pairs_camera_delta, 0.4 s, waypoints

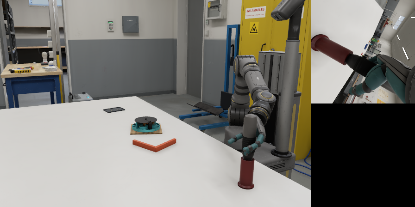R 243 123 823, -86 49 -18, 32 22 -92, 67, tips 13 0 104, 18 79 107, 3 80 105. Base. Camera 448, -1 -97 -23

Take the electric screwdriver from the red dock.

position x=+0 y=+0 z=+0 rotation rx=-0.1 ry=+0.0 rz=+0.0 grip=-13 thumb thumb_x=+0 thumb_y=+10 thumb_z=+0 index index_x=+0 index_y=-1 index_z=-2 middle middle_x=+0 middle_y=-10 middle_z=+0
